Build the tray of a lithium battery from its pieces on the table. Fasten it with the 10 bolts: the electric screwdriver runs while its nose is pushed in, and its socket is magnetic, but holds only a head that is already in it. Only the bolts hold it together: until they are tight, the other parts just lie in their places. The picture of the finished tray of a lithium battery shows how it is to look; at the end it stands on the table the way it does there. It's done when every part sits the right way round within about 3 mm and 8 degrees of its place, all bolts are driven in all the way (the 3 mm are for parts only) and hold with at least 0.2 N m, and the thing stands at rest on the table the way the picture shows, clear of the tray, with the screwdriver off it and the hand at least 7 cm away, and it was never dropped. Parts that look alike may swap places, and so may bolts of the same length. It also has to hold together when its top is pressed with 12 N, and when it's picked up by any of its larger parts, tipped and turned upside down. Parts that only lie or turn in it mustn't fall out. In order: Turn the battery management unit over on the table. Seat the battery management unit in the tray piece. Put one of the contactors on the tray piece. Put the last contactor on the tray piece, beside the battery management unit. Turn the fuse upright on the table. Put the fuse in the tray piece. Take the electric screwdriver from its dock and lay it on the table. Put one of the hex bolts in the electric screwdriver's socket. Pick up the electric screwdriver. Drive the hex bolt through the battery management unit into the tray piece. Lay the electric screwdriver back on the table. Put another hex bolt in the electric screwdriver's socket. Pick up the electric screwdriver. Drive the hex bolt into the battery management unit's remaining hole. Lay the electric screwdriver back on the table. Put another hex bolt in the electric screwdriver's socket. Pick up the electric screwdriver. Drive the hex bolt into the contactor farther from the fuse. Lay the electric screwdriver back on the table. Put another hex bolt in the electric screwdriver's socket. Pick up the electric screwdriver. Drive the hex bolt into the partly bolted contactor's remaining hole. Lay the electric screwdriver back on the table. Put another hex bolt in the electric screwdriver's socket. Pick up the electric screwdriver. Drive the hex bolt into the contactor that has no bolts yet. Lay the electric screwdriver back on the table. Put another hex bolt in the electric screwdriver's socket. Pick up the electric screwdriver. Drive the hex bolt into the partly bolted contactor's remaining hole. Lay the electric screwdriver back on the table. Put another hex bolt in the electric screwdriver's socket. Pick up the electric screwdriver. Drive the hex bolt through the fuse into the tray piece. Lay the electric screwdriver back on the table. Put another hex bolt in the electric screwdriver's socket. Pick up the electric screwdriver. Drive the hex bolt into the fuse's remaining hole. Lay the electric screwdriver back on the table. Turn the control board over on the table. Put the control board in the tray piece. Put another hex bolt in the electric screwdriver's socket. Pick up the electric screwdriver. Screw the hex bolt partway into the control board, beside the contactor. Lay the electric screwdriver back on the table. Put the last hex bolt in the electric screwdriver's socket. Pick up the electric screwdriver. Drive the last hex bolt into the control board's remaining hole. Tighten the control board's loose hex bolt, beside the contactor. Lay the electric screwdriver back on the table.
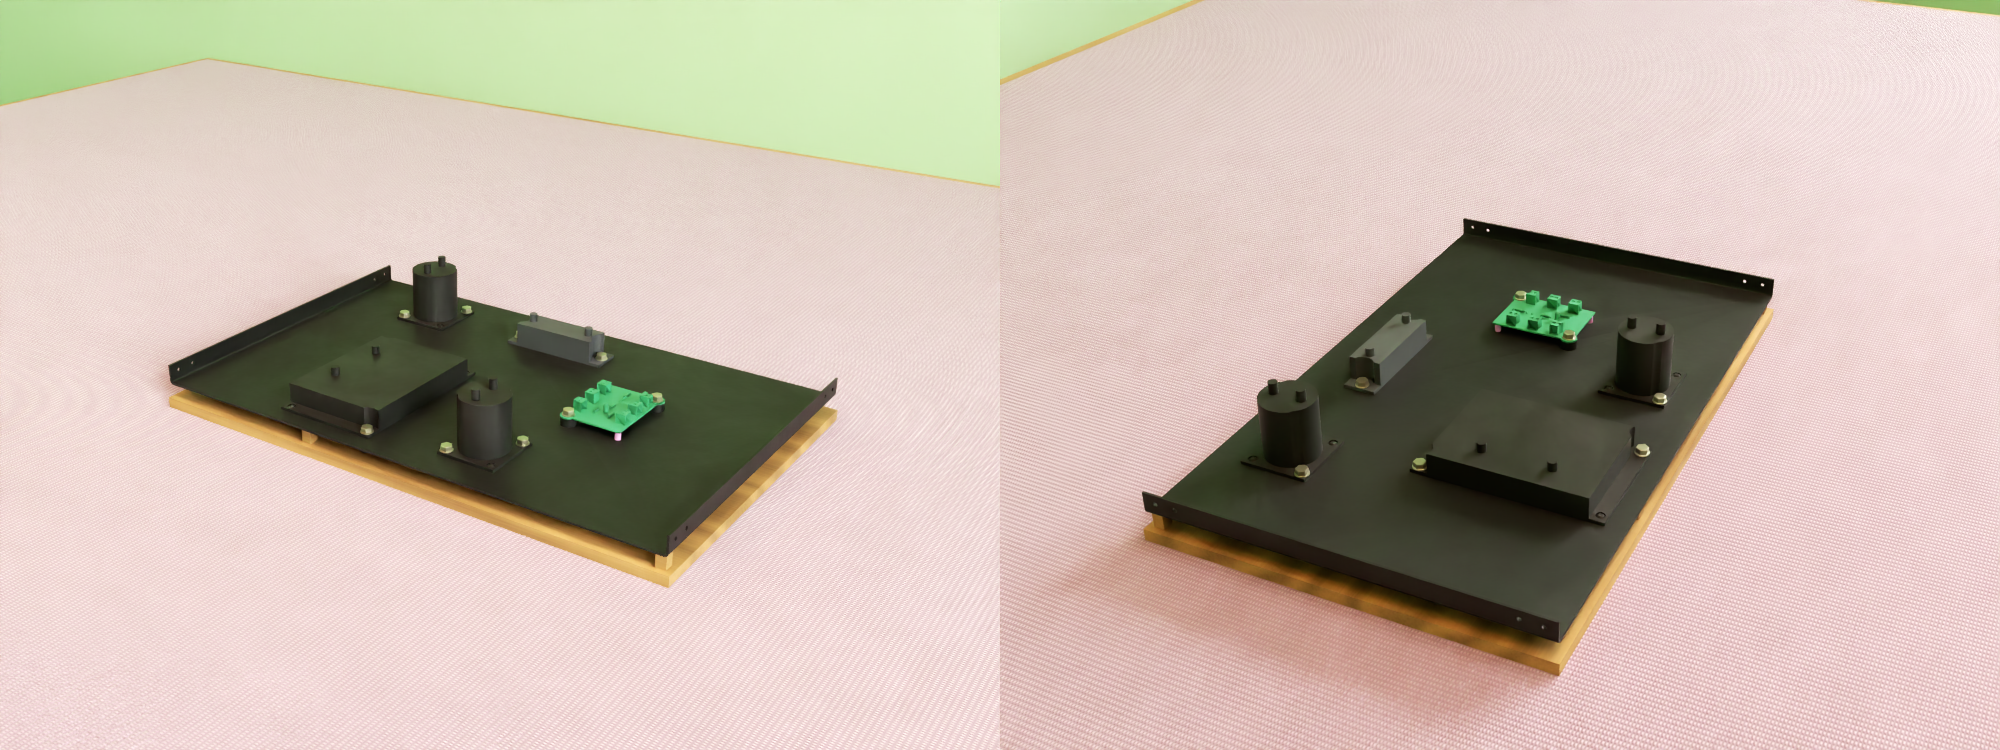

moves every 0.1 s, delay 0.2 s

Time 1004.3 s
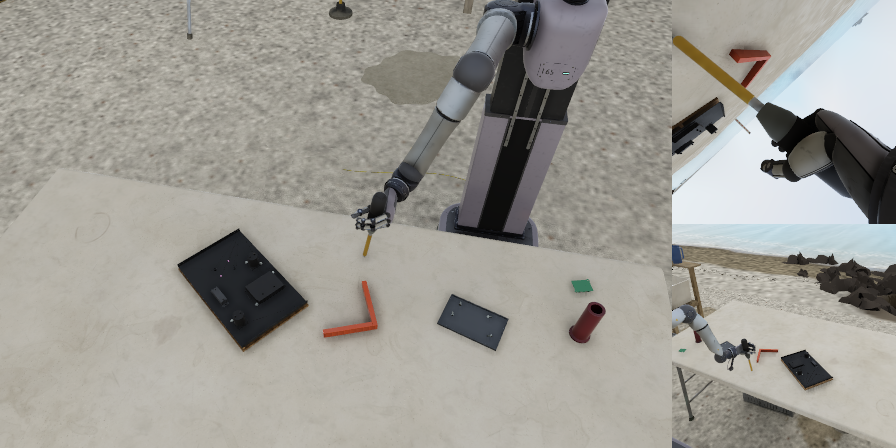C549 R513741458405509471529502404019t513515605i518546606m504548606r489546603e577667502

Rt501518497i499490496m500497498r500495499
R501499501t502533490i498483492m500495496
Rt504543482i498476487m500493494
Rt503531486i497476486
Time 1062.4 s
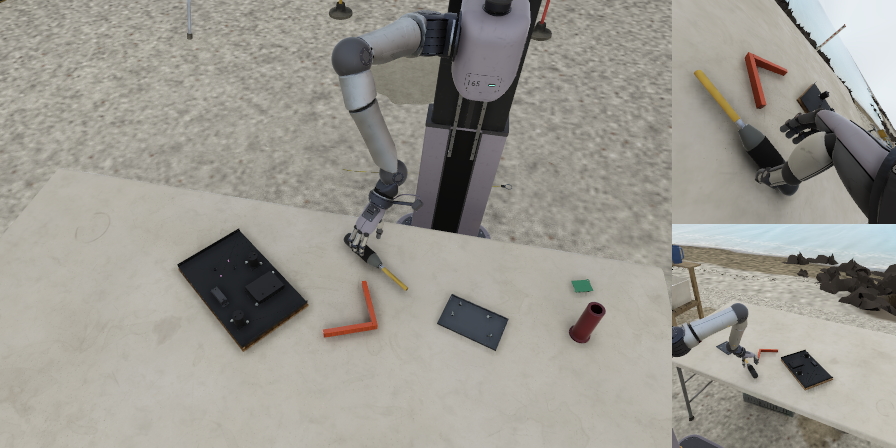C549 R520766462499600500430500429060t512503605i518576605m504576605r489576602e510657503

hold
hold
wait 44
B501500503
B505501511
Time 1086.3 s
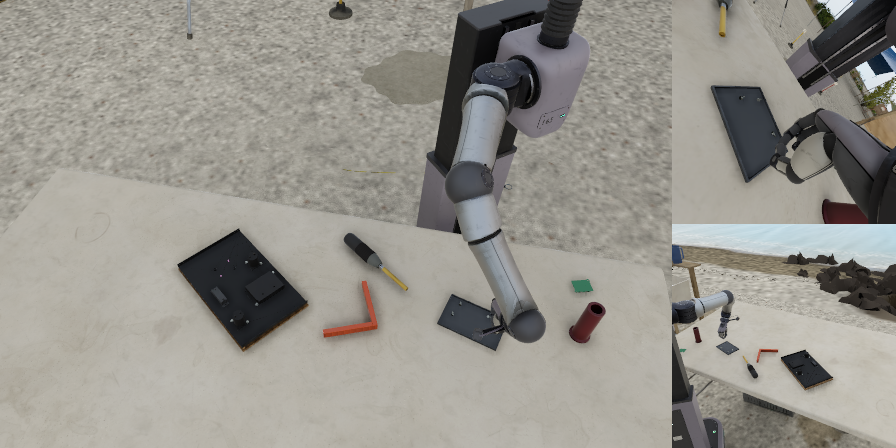C549 R590768399501600502510498600000t515534590i516546591m506537557r492535551e563677424

hold
hold
hold
hold
hold
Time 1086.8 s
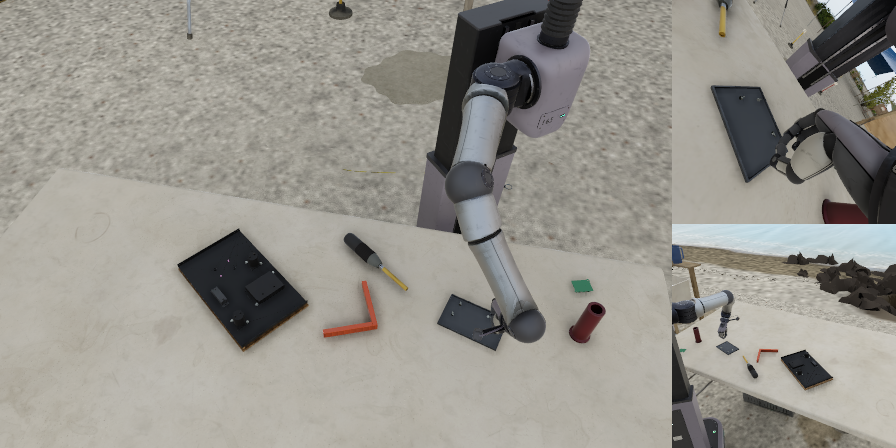C549 R590768399501600502510498600000t515534590i516546591m506537557r492535551e563677424

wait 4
B500501498
B498504490
B495510478
B492517466
R501498503499500500500 B489522454
B487526444
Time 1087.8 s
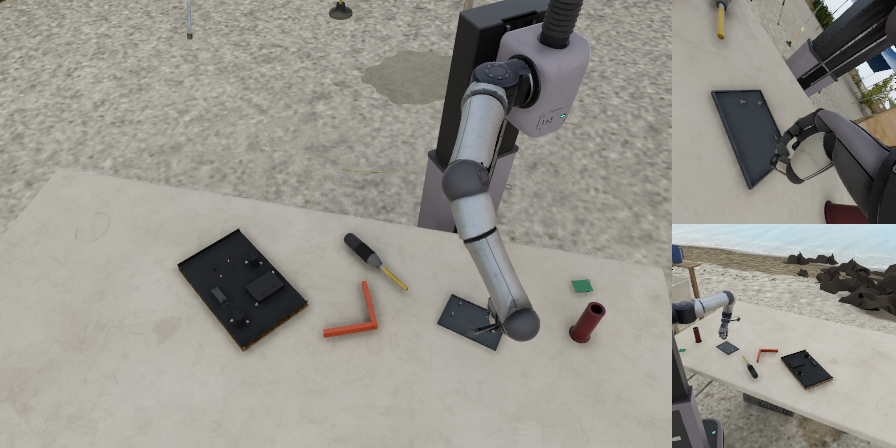C549 R587768402501600502514498599000t515534590i516546591m506537557r492535551e560677431

B486530436
B486534430
B485535426
B485535425
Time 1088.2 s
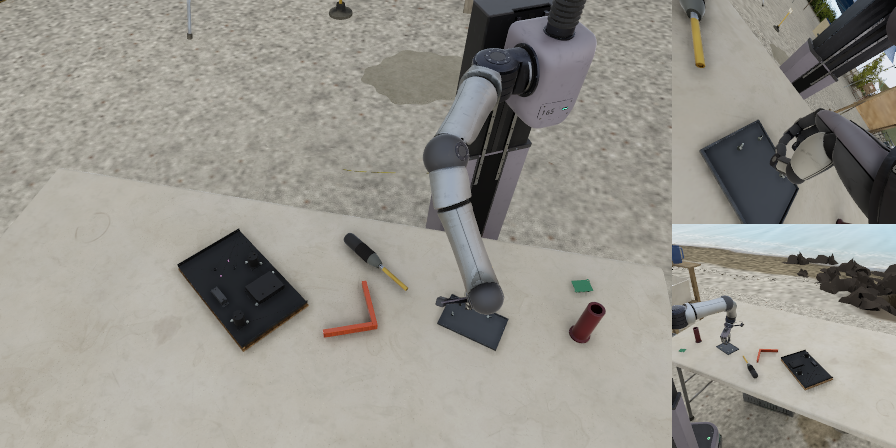C549 R574768420502600501532499595000t515534590i516546591m506537557r492535551e553677454

B485535426
B485534429
B486531435
R501499500 B488527443
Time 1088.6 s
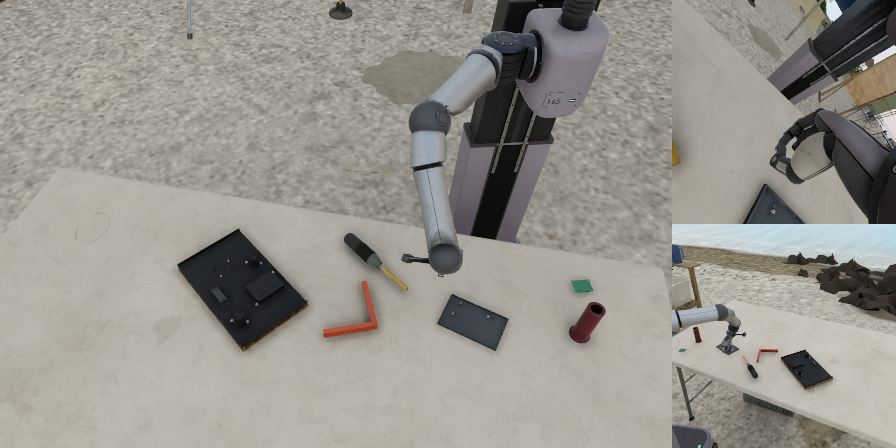C549 R564768444502600500552499585000t515534590i516546591m506537557r492535551e550677481

B490522453
B492516464
B495511476
B497505489
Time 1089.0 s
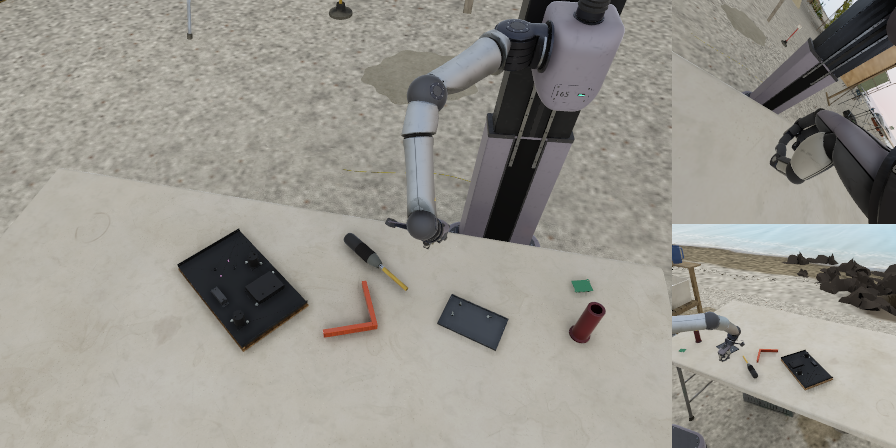C549 R560768462502600500566499575000t515534590i516546591m506537557r492535551e552677500

hold
hold
hold
hold
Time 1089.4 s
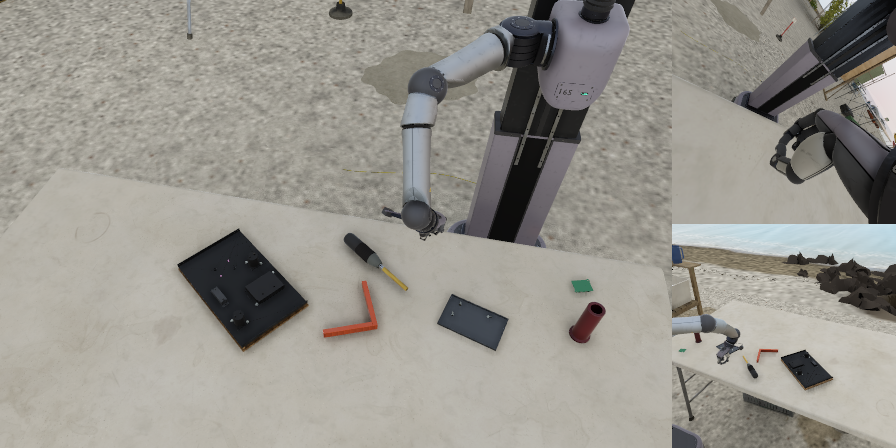C549 R560768466502600500568499573000t515534590i516546591m506537557r492535551e552677502

hold
hold
hold
hold
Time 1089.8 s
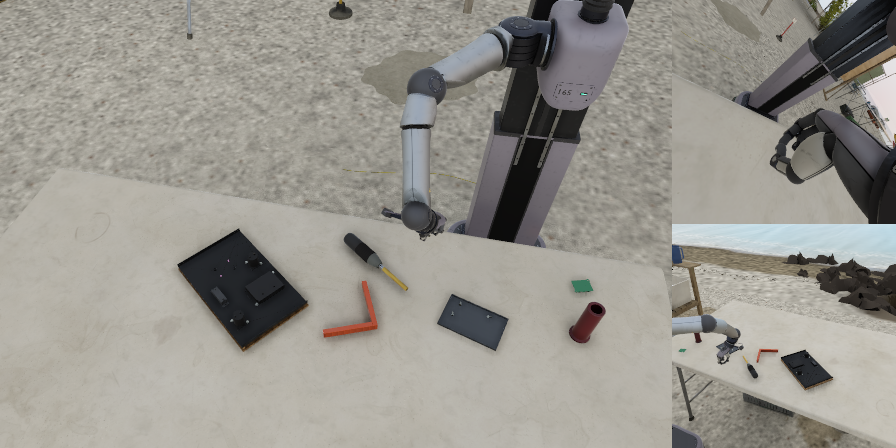C549 R559768466502600500568499573000t515534590i516546591m506537557r492535551e552677502

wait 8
R501499500500499500500
R501499499500498500500
R500499497500495500500
R499499496499493501500
R499499495499490501500
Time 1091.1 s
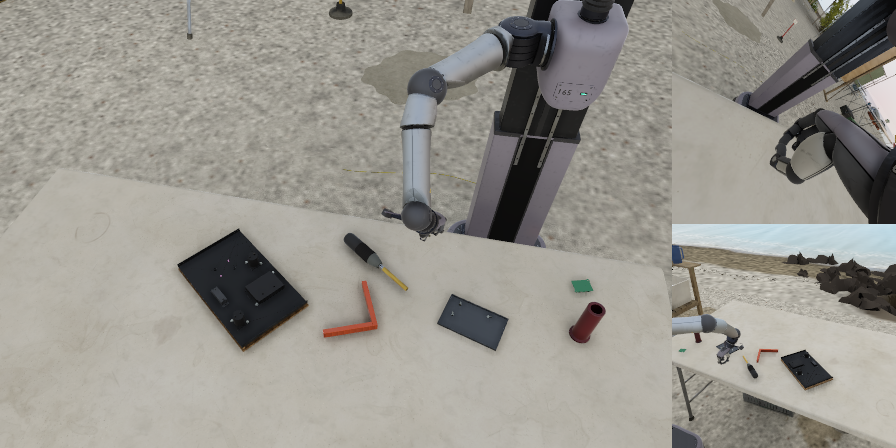C549 R559768465502600500566499575000t515534590i516546591m506537557r492535551e553677502

R499499494499487501500
R498500493499484500500
R497500492498481500500
R496500491498479501500
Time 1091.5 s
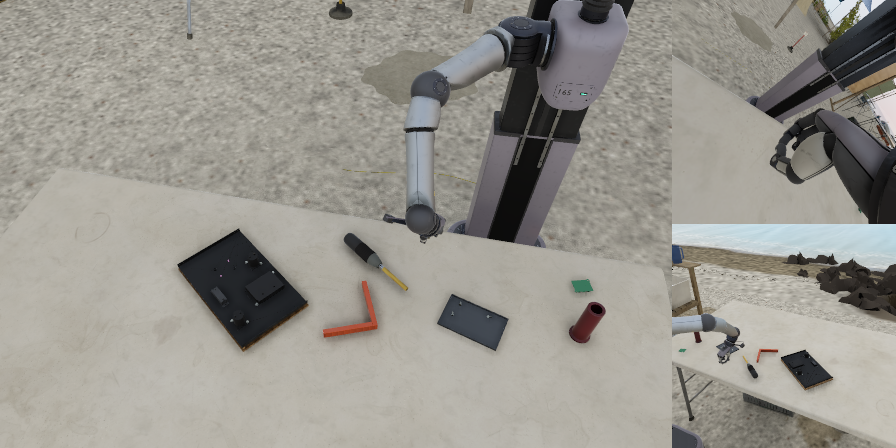C549 R559768464501600499557500582000t515534590i516546591m506537557r492535551e554677500

R496499490498477501500t501501500
R496499489498477501500
R496499488498477500500
R495499488498477500500
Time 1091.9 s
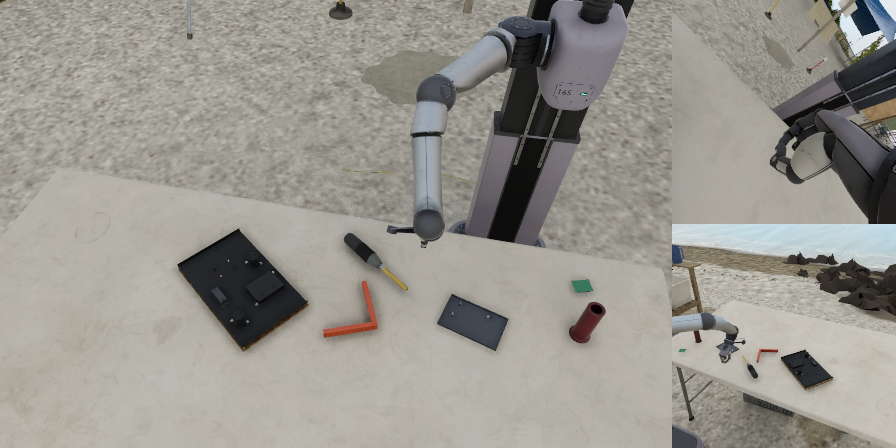C549 R557768460501600497531502595000t515534590i516546591m506537557r492535551e558677495

R495499488498476500500
R495499488497476500500
R495499488497476500500
R495499489498476499500t500501499
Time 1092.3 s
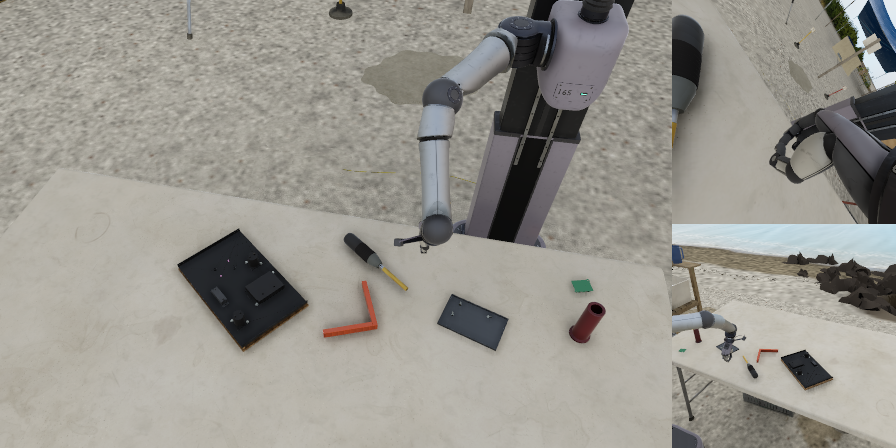C549 R556768456503600495503505600000t516534590i516546591m506537557r492535551e561677492

R495499488498476499500
R495498487498476499500
R495498487498477500500
R495499487498477499500
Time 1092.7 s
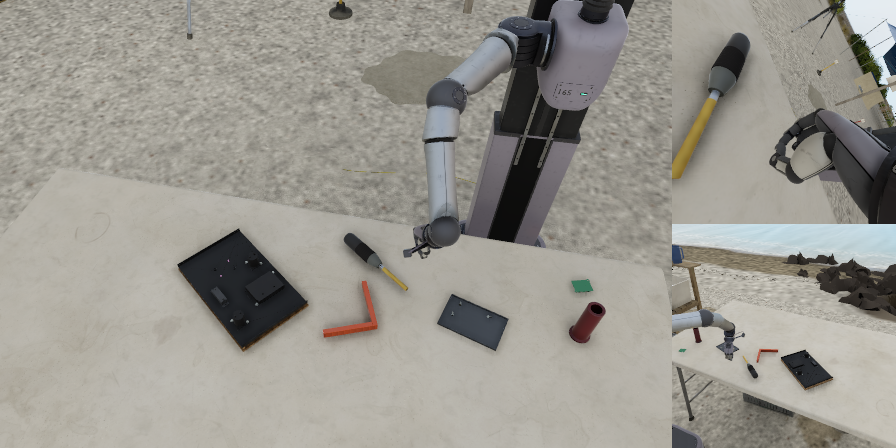C549 R554768452506600494475508596000t516534590i516546591m506537557r492535551e562676490

R496499487498476499500
R496499488498476499500
R496499488498476499500
R496499489498477499500
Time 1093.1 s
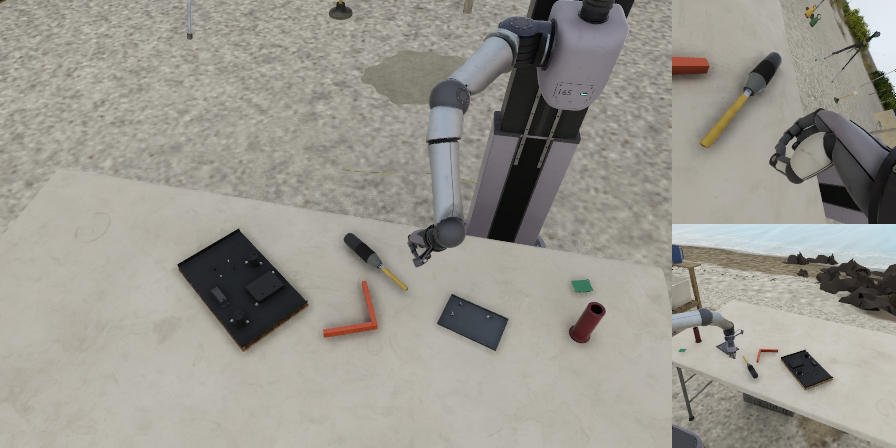C549 R552768448509599494449510585000t516534590i516546591m506537557r492535551e563676489

R496499489499477498500
R496499489499476498500
R496499488499476498500
R495499488499476498500
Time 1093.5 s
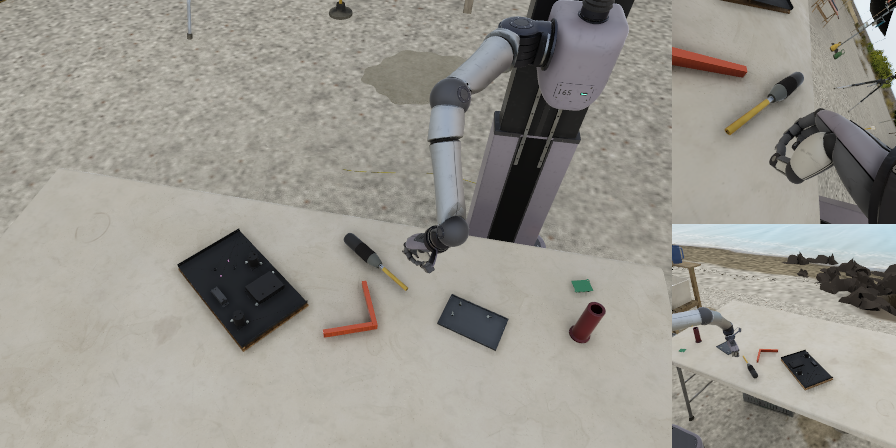C549 R550768444513599495427513567000t516534590i516546591m506537557r492535551e563675489

R495499487499477498500
R494499487499477498500
R494499487499476498500t499501500
R495499487499476498500
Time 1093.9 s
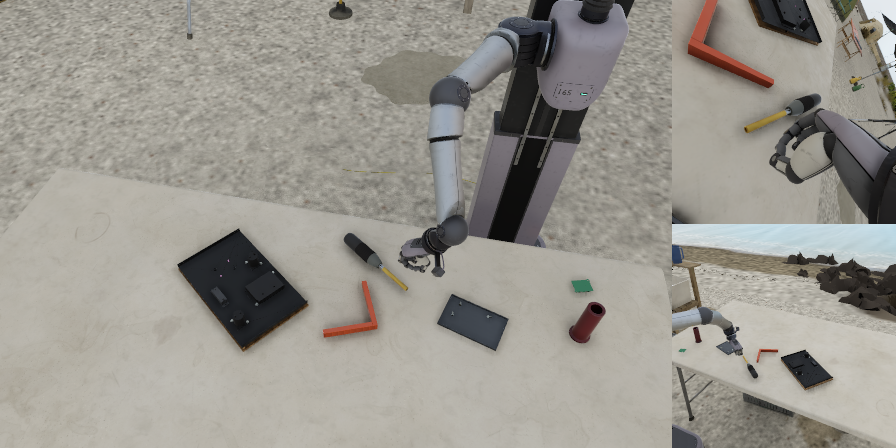C549 R548768440517599499412516544000t516534590i516546591m506537557r492535551e563674489

R496498487500476498500
R496498488500477498500
R495498489500477499500
R494499489500476499500
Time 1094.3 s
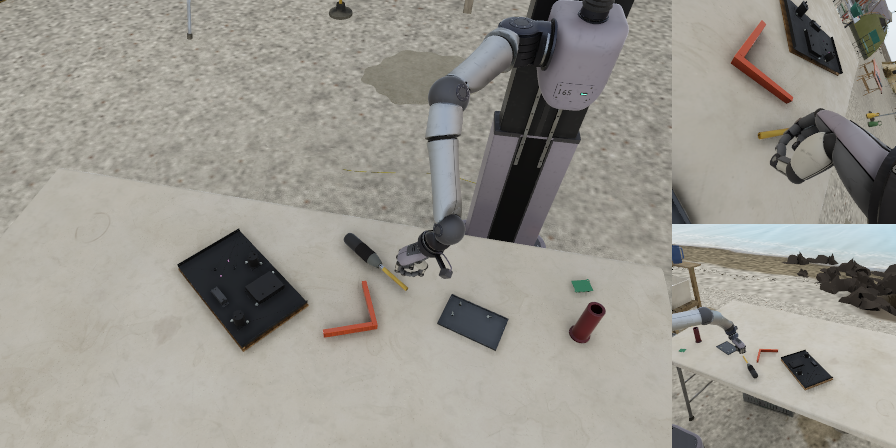C549 R546768436520598504403519517000t515534590i516546591m506537557r492535551e563674490

R494499488500476498500
R495499488500476498500
R496499488500477498500
R496499488501477498500
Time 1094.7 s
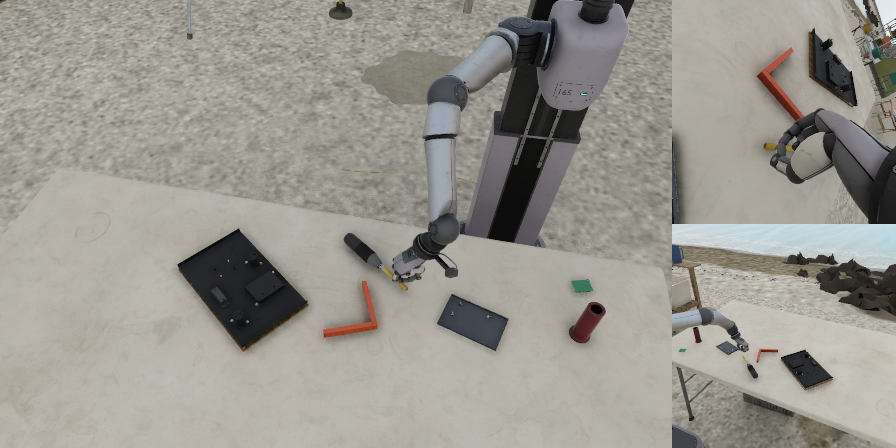C549 R543768432520598510403521489000t515534590i516546591m506537557r492535551e562675490

R496499488501476498500
R496499488501477499500
R496500489501478499500
R497500490501481499500
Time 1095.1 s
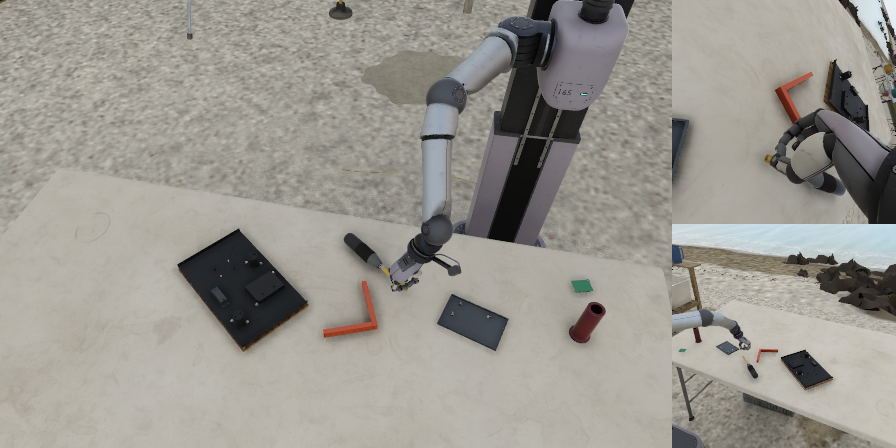C549 R541768428519597516410524463000t515534590i516546591m506537557r492535551e562677491

R498499492501484499500i500499500
R499499493500487499500t501501499
R499498494500489499500
R499499496500492500500
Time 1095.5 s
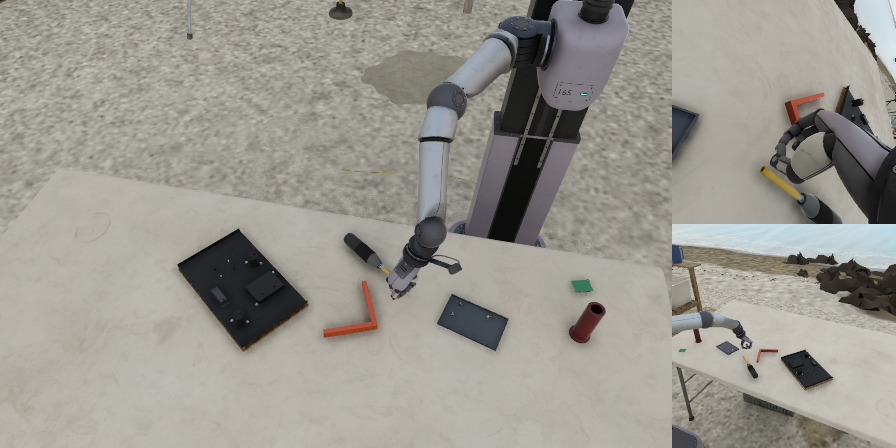C549 R540768425516596521420525445000t515534590i516546591m506537557r492535551e563679490

R500499498500495500500
hold
hold
R501499500
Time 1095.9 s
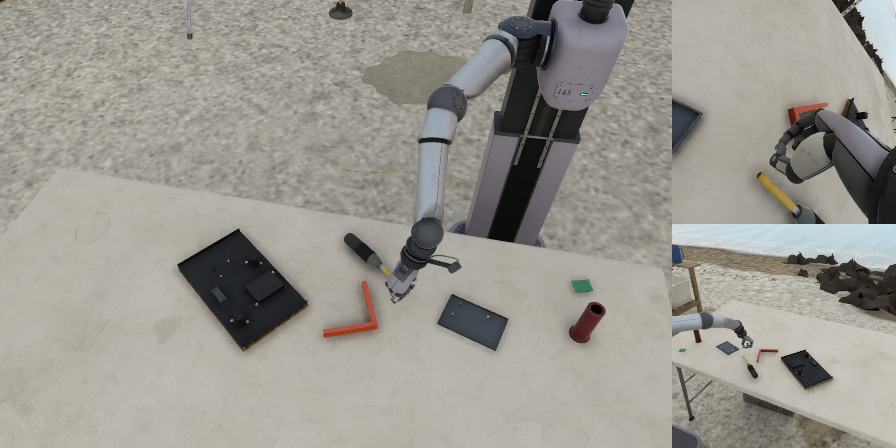C549 R539768423515596522425526439000t515534590i516546591m506537557r492535551e563680490

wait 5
Ri500498499
hold
hold
hold
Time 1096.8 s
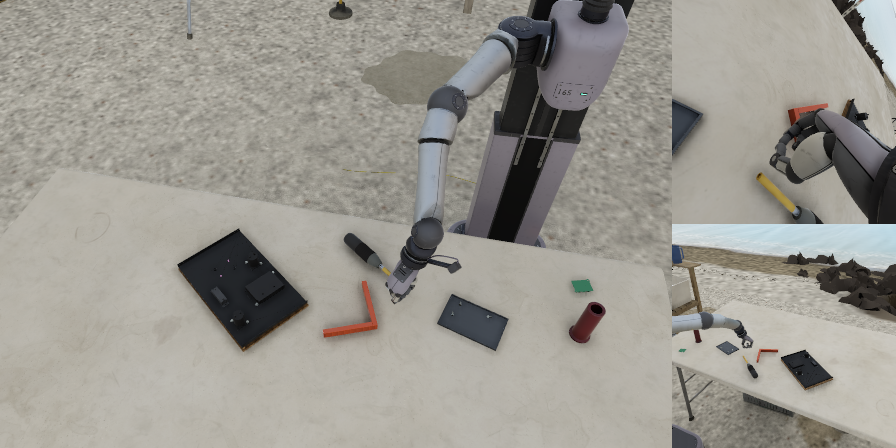C549 R539768423515596522425526439000t516534590i516545591m506537557r492535551e563681490

hold
Rt499501500
hold
hold
hold
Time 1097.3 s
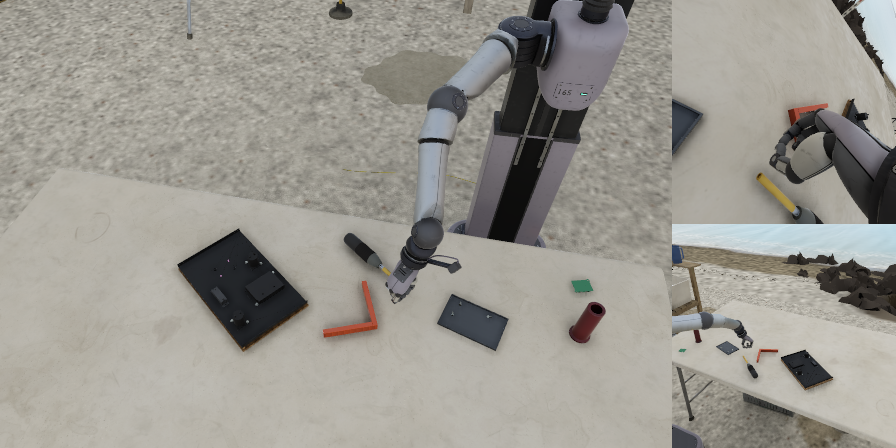C549 R539768423515596522425526439000t515534590i516545591m506537557r492535551e563681490

R501499501
R502500502499500501500
R504501504498500502500
R506503506497500505500
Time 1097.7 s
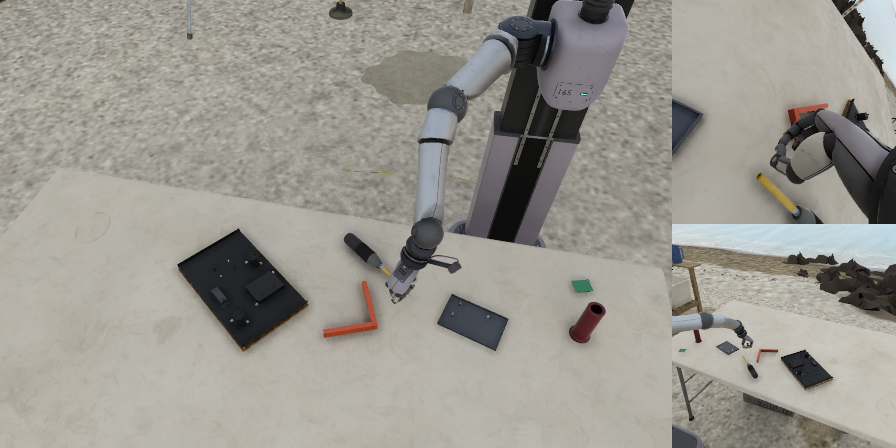C549 R539768423515596522425526439000t515534590i516545591m506537557r492535551e563680490

R508506508495500506500
R510510511493500508500
R511512513492500509500t501502499
R511514514492500509500
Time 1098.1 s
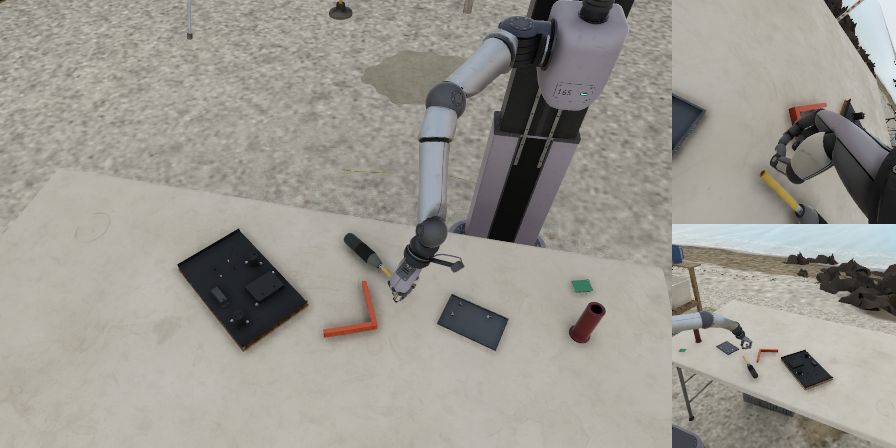C549 R541770425509598518423519438000t515534590i516545591m506537557r492535551e561677491

R510514513493500508500
R509513511494500507500
R507511508495500505500
R504508506
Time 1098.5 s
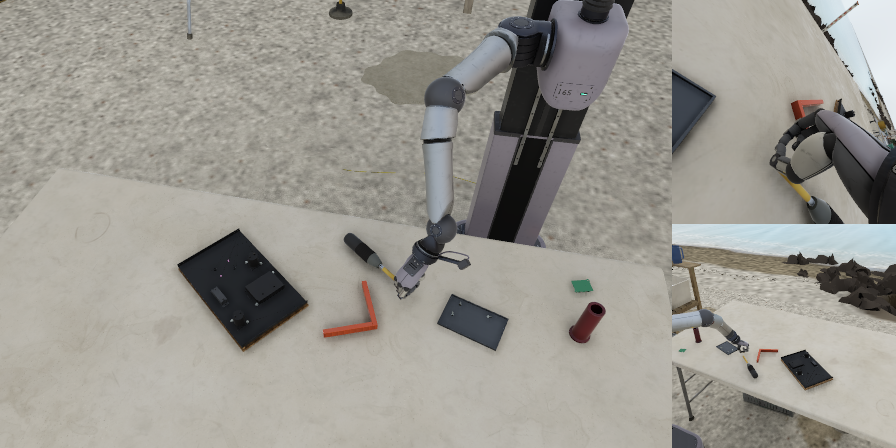C549 R543775429499600509422505437000t515534590i516545591m506537557r492535551e561676491

hold
R500502502
hold
R500500501
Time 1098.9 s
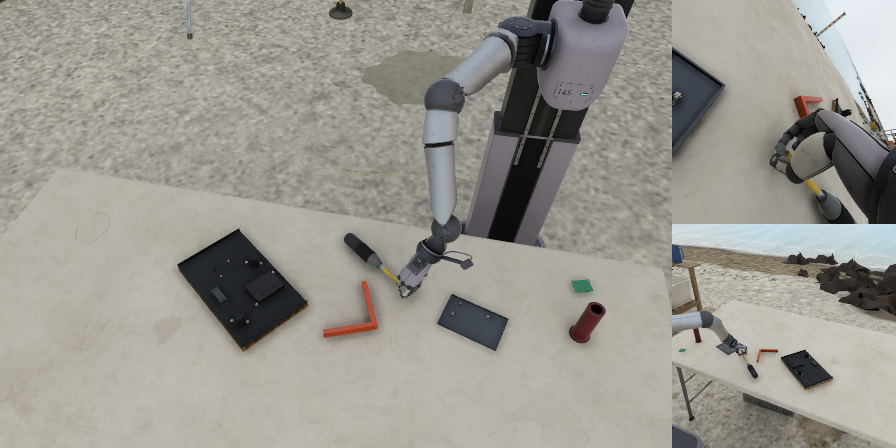C549 R544778431495600506422500437000t515534590i516545591m506537557r492535551e561677492

R501499501500500501500
hold
R501499500
R501499500
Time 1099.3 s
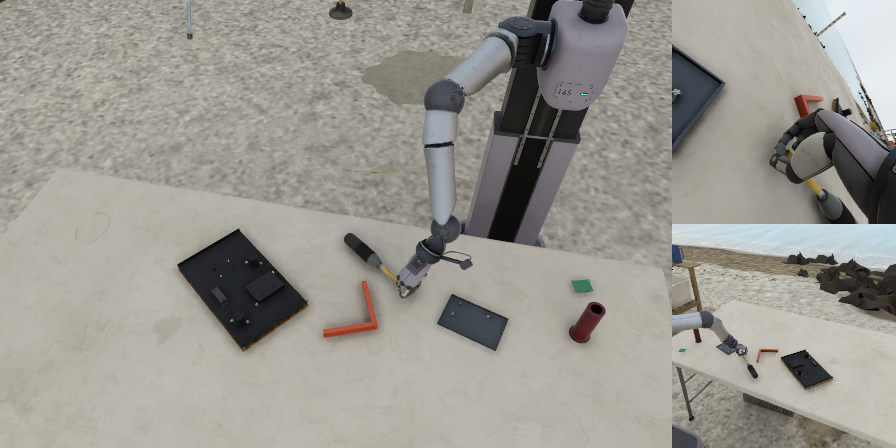C549 R544778431495600506422500437000t515534590i516545591m506537557r492535551e561678492

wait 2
R500499500
R499499500
R499499501
R499499502
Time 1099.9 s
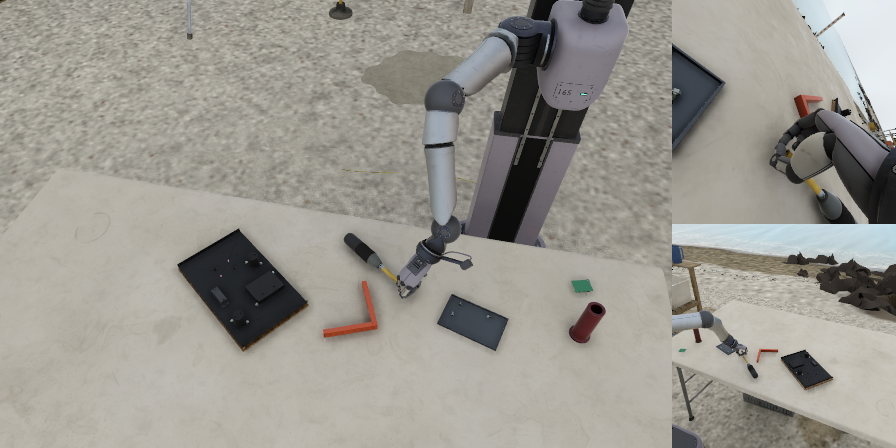C549 R544778431495600506422500437000t515534590i516545591m506537557r492535551e561678491

hold
R500499502
R500499502
R499498502
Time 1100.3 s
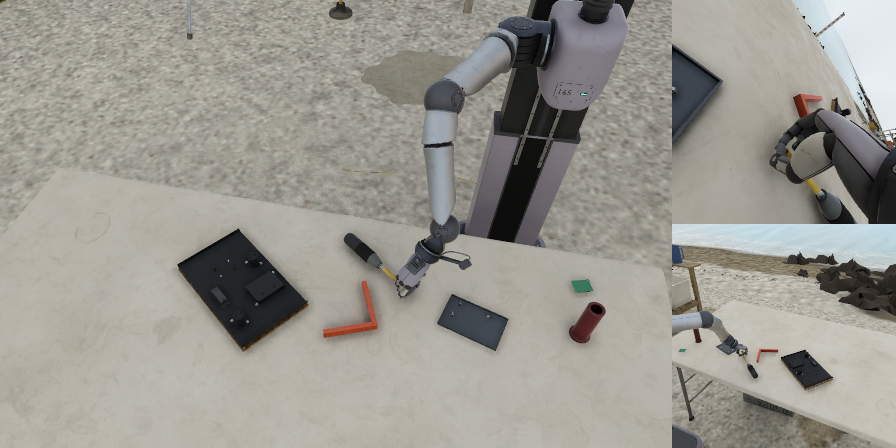C549 R543778431495600506422500437000t515534590i516545591m506537557r492535551e561678492

R499498502
R499498502
R500499502
R500500502
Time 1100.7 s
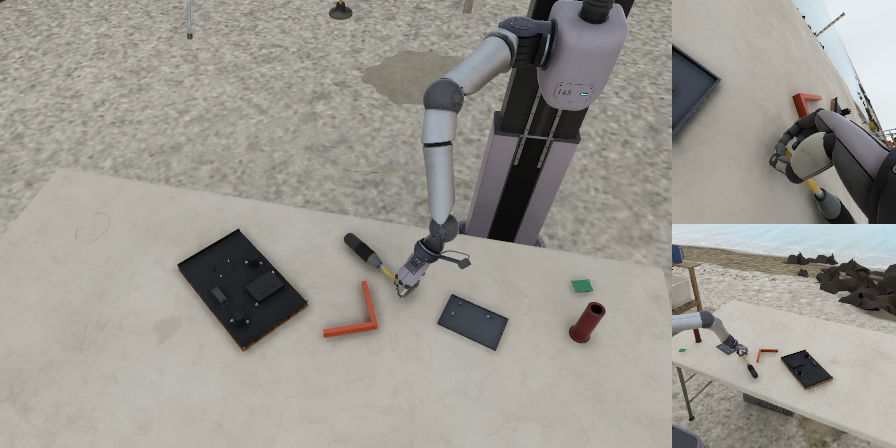C549 R543778432495600506422500437000t516534590i516545591m506537557r492535551e560677492

hold
R500501501
R500501501t499502499
R501502501
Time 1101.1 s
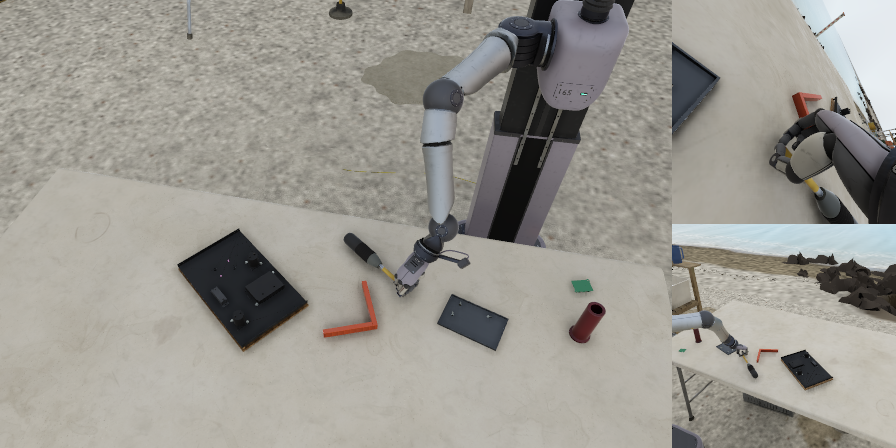C549 R543778432495600506422500437000t516534590i516546591m506537557r492535551e560677492

hold
R501501501499500500500
R500499501496500497500
R500498502492500493500
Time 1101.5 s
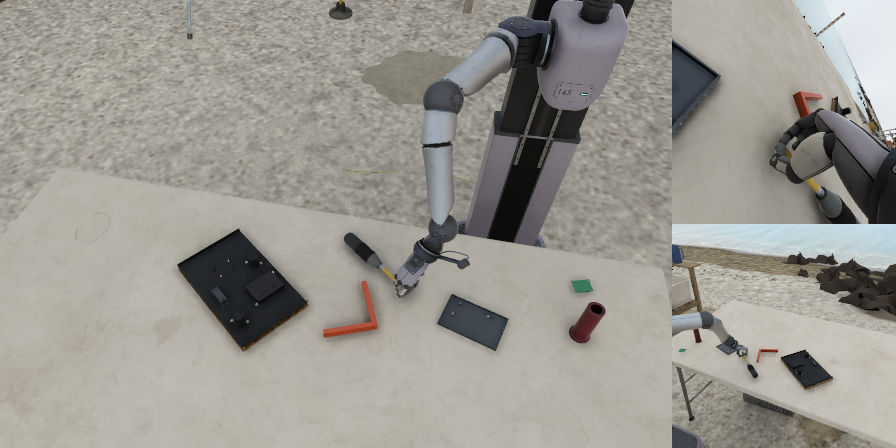C549 R543779432495600506422500437000t515534590i516546591m506537557r492535551e561678492

R499498502489500491500
R499498502489500490500
R500499502495500490500
R501499502502500489500
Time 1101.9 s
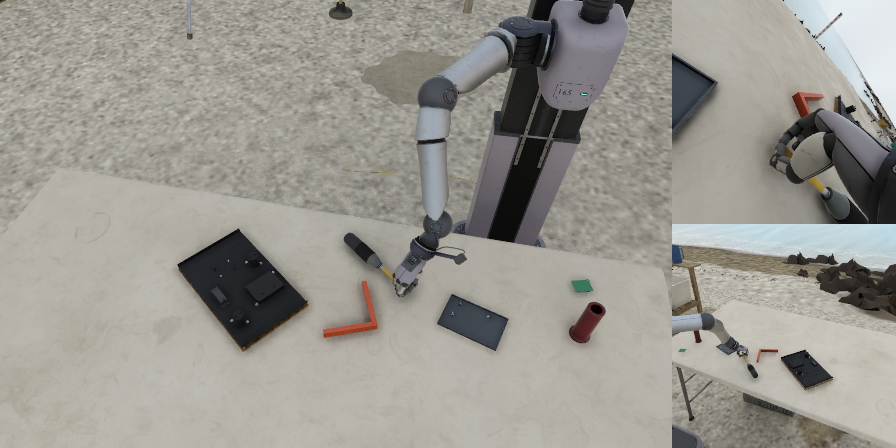C549 R543779432503600495422500437000t515534590i516546591m506537557r492535551e557678497

R501500502507501488500
R501499501510501487500
R500498500510500488500
R500498500508500489500
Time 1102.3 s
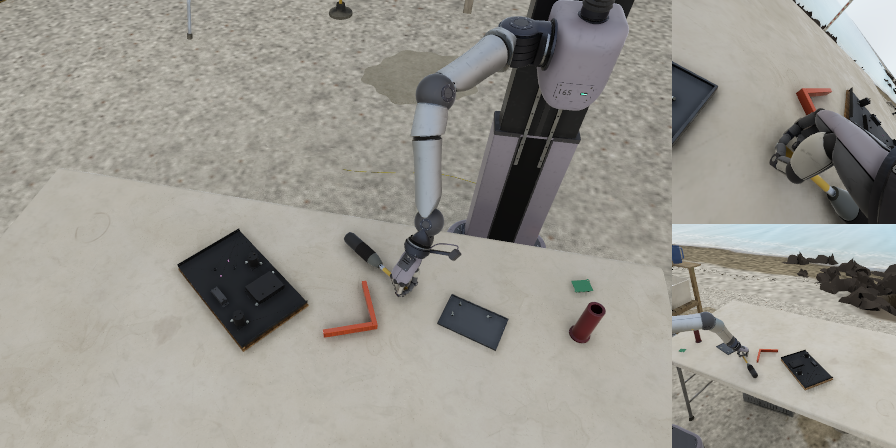C549 R544779433518598501423514438000t515534590i516546591m506537557r492535551e558676495

R501498500503500495500
R501499501497500503500
R500499501493500509500
R500499502491500512500e505491494
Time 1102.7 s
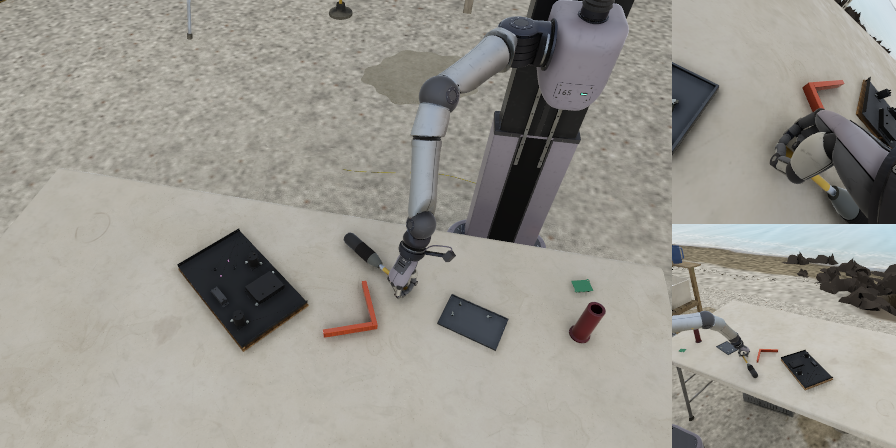C549 R543779433525597505424523439000t515534590i516546591m506537557r492535551e559676494

R500500503490500513500
R500500502488499514500
R499500500486499516500
R499498498485500516500
